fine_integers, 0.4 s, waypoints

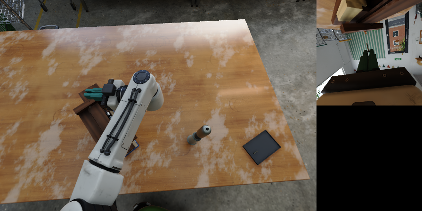R 629 518 242, -20 96 -21, -98 -20 1, 6. Base. Head 20 68. Camera 496 215 705, 35 13 -93, 34 -94 0
62853,51845,24238,-15199,12528,12462,582,0,0,0,3493,11884

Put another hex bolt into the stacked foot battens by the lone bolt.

62272,53672,23505,-15175,11224,13827,25,14,-31,2,3485,11882
